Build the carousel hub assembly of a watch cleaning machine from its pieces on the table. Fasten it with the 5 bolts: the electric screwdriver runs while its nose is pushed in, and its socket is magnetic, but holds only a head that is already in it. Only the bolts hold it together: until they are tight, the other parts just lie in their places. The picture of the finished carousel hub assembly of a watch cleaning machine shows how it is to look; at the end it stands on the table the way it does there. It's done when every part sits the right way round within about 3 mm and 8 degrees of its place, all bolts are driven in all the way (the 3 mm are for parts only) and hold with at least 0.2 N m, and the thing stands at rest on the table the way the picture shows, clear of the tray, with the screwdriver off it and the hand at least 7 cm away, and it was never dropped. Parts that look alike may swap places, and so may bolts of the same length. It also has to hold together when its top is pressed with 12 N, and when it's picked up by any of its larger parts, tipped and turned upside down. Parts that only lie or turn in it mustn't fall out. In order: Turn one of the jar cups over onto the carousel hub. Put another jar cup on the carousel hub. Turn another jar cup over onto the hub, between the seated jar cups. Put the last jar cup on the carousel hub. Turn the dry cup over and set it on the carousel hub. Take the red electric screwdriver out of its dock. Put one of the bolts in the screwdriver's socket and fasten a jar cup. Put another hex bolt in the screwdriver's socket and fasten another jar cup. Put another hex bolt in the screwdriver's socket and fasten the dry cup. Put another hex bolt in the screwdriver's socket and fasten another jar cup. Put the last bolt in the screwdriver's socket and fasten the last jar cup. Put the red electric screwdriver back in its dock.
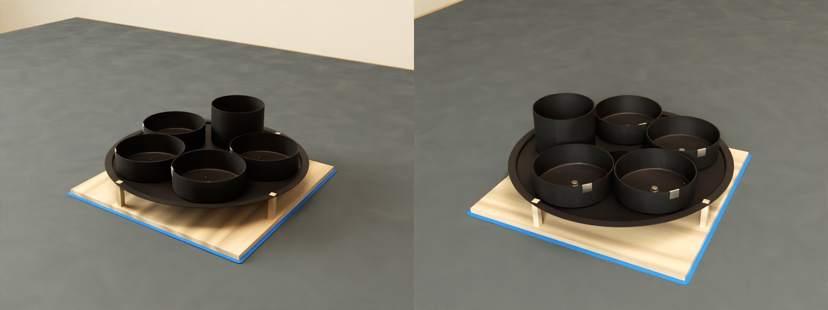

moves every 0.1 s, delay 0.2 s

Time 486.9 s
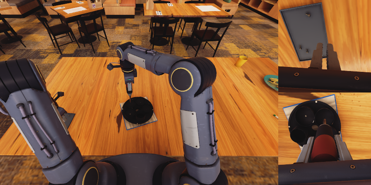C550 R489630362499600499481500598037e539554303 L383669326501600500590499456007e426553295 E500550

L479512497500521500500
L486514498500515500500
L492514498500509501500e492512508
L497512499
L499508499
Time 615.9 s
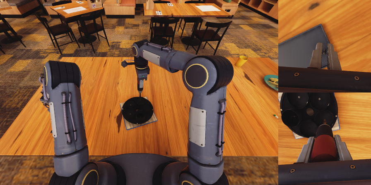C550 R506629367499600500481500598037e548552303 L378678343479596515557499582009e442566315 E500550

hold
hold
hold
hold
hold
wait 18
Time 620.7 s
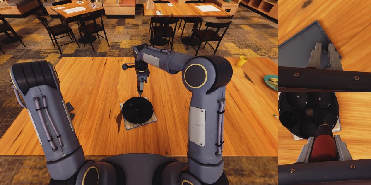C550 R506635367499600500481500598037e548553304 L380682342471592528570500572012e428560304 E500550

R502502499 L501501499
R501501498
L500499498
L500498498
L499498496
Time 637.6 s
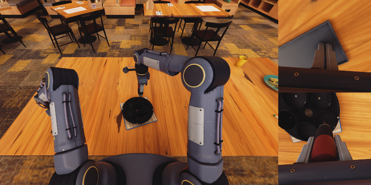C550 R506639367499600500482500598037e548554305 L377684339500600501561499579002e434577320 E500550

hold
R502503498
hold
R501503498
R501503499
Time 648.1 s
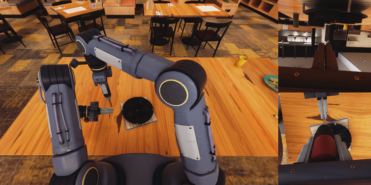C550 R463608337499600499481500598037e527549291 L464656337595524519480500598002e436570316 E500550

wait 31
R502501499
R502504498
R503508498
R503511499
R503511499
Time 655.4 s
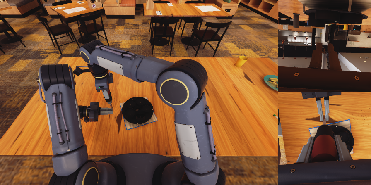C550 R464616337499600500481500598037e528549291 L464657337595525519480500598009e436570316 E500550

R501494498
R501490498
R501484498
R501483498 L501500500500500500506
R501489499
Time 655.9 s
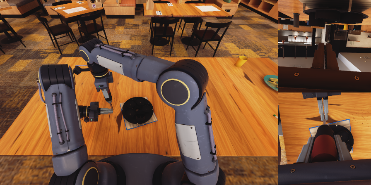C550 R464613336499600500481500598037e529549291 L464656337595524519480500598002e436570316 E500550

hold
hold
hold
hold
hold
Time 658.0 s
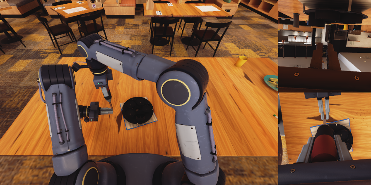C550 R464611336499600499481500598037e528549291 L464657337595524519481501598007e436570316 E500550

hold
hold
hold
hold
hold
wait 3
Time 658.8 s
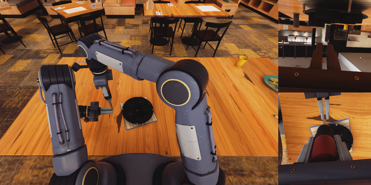C550 R464611336499600499481500598037e528549291 L464657337595524519481501598007e436570316 E500550

hold
hold
hold
hold
hold
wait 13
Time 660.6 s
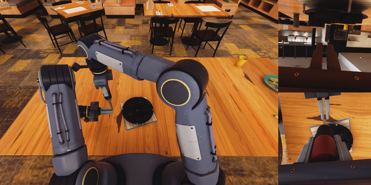C550 R464611336499600499481500598037e528549291 L464657337595524519481501598007e436570316 E500550

hold
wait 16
L500499499501500500540
R505498499 L498499498500500501540
R510498501 L494499498500500502540
R520499504 L487498497499500504540
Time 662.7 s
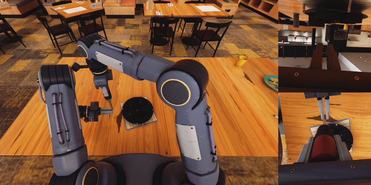C550 R465611336499600499481501598037e529548291 L463656337595525519481500598014e436570316 E500550

R530500508e518493497 L479496495499500507531
R539502510 L471495493499500510500
R547502511 L464494492498500512500e499487489
R551502513 L459493492498500513500
R552502514 L459493492498500513500
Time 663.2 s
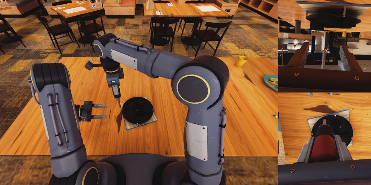C550 R481612341499600499481500598037e540544290 L450655334591538518480500598059e434565312 E500550

R551502513 L463494492498500512500
R551503513 L468494492498500510500e500494494
R547504512 L477495494499500507500
R543506511 L485497496499500505500
R534512508 L492498498500500503500
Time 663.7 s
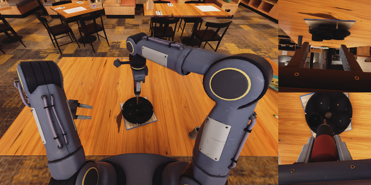C550 R507615349499600500481500598037e555542288 L432652330582555517480500598059e433560307 E500550

R524519505
R514523503
R506524501
R502520499
R500511499
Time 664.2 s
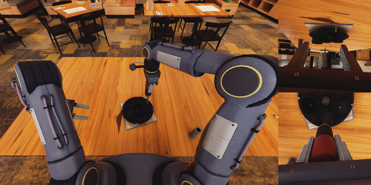C550 R518626353499600500481500598037e559543290 L430651330580557516480500598059e432560306 E500550

R499505499 L500499499
hold
hold
R501498499
hold
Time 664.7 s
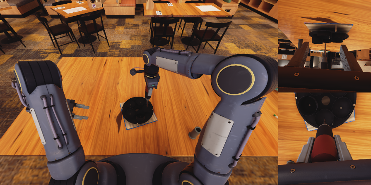C550 R518629353499600500482500598037e559543291 L429651330580557516480500598059e432560306 E500550

hold
hold
L501499499
hold
hold
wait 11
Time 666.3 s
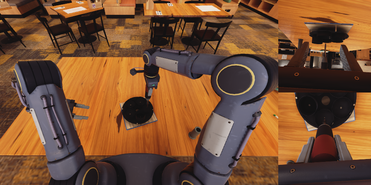C550 R518629353499600500482500598037e559543291 L430651330580557516480500598059e432560306 E500550

hold
hold
hold
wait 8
R501500499
R501503499
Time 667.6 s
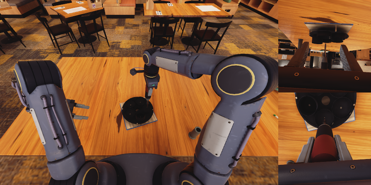C550 R518629353499600500482500598037e559543291 L430651330580557516480500598059e432560306 E500550

R500508498
R500512498
R501512498
R501510499
R501507498
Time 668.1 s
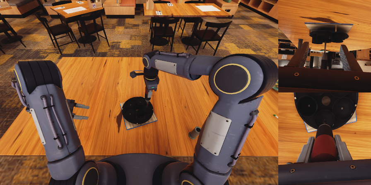C550 R518635352499600500482500598037e558544292 L430651330580557516480500598059e432560306 E500550

R500503499
hold
hold
hold
hold
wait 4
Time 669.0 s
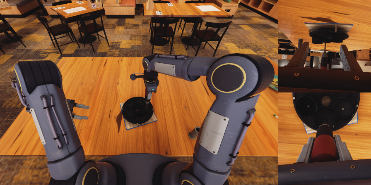C550 R517637352499600500482500598037e558545293 L430651330580557516480500598059e432560306 E500550

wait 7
R501499499
R501501499
R501502498
R501503498
R500503498
hold
R501502498
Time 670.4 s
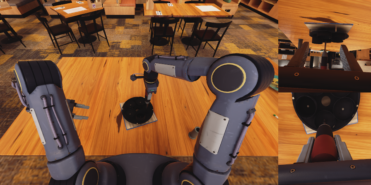C550 R517638352499600500482499598037e558545294 L430651330580557516480500598059e432560307 E500550

hold
hold
R502502498
R502503499
R501503499
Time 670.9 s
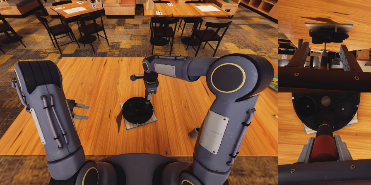C550 R517638352499600500482499598037e558545294 L430651330580557516480500598059e432560307 E500550

R500502499
hold
R499502498
R500502498
hold
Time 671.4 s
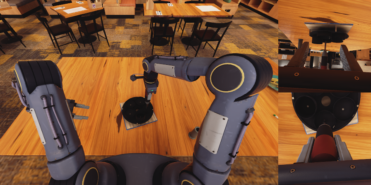C550 R517639352499600500482500598037e557545294 L430651330580557516480500598059e432560307 E500550

hold
R501502498
hold
R501502498
R501503498
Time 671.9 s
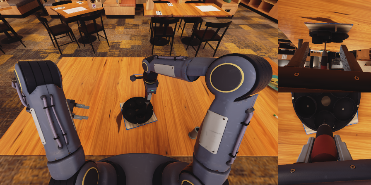C550 R517639352499600500482500598037e557545294 L430651330580557516480500598059e432560307 E500550

hold
hold
R500503499
hold
R501503498
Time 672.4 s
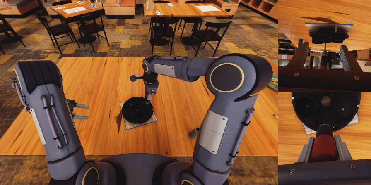C550 R517639352499600500482500598037e557545294 L430651330580557516480500598059e432560307 E500550

hold
hold
R501503499
hold
hold
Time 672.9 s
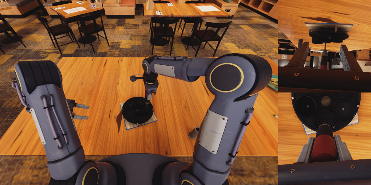C550 R517639352499600500482500598037e557545294 L430651330580557516480500598059e432560307 E500550

R501502498
hold
hold
hold
hold
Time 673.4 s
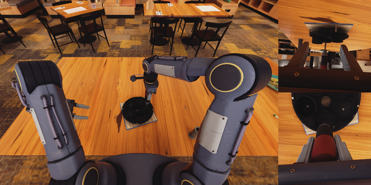C550 R517639352499600500482500598037e557545294 L430651330580557516480500598059e432560307 E500550

hold
hold
hold
hold
hold
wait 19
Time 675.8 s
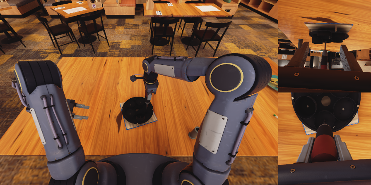C550 R517639352499600500482500598037e557545294 L430651330580557516480500598059e432560307 E500550

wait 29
R501501498
R501500498
R501497498
R501493498
R501486498
R501476498
R504470497
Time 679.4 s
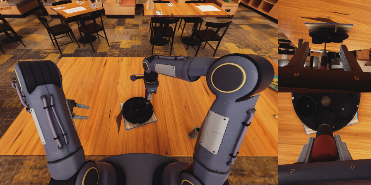C550 R518637352499600500482500598037e558544293 L430651330580557516480500598059e432560306 E500550

R508467496
R515467492
R522465490
R530469489
R536474490
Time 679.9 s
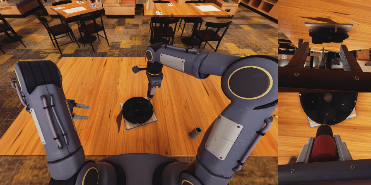C550 R523620349499600500481500598036e564541285 L430651330580557516480500598059e432560306 E500550

R541481492
R544487494
R547492497
R550495499
R550498499
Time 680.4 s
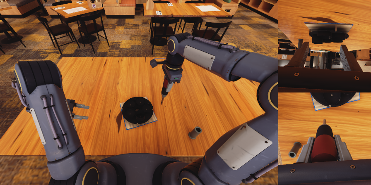C550 R544612346498600500481500598037e574539275 L430651330580557516480500598059e432560306 E500550

R551499498
R549498495
R548498491
R543498484
R537498477
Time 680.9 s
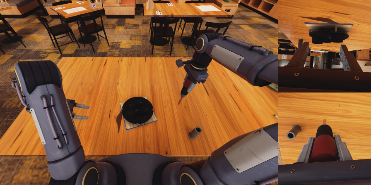C550 R570612345498600500481500598037e580539268 L429651330580557516480500598059e432560306 E500550

R530497468
R522497461
R515498455
R509499453
R507501456
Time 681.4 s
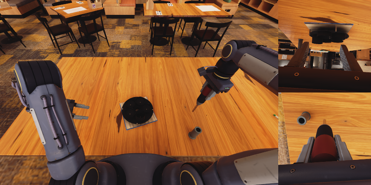C550 R585612326499600501481499598037e584538251 L429651330580557516480500598059e432560307 E500550

R507502462
R506503472
R504503479
R502503488
R501502495
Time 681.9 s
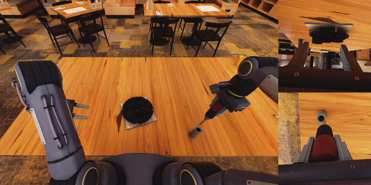C550 R588614311499600500481499598037e585540234 L429651330580557516480500598059e432560307 E500550

R501501498
hold
R500498499
hold
hold
hold
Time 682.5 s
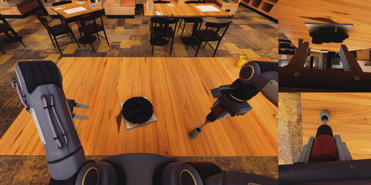C550 R588615310499600500481500598037e585540233 L429651330580557516480500598059e432560307 E500550

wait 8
R500500499
R500503499
R500509499
R500514499
R500521499
R499526499
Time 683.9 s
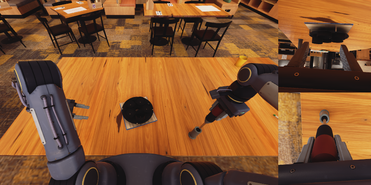C550 R588619310499600500481499598037e585540234 L429651330580557516480500598059e432560307 E500550

R499531499
R500532500
R500533500
R500528499
R500521498
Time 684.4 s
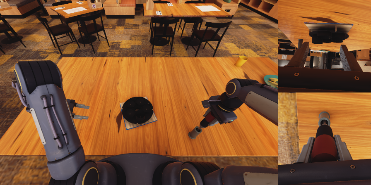C550 R588636311499600500482500598037e584538243 L429651330580557516480500598059e432560307 E500550

R500514498
R500509498
R500506498
R501503499
hold
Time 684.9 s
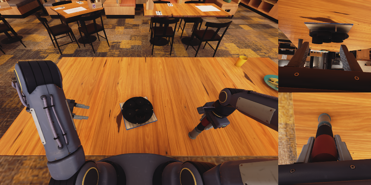C550 R588645310499600500482499598037e584538248 L429651330580557516480500598059e432560307 E500550

R501500499
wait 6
R501500499500500499533
R501501499
hold
hold
hold
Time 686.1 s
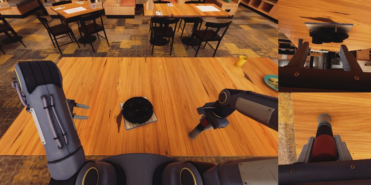C550 R589645310499600500482499598037e584538248 L430651330580557516480500598059e432560307 E500550

R500500499500500500500
hold
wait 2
R500497499
R500494499
R500487499
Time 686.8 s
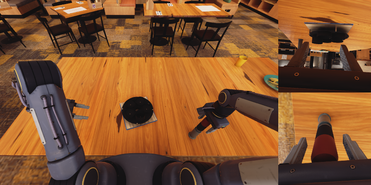C550 R589645310499600500482500598070e584538248 L429651330580557516480500598059e432560307 E500550

R500481499
R500475499
R500471499
R500469499
R500468499
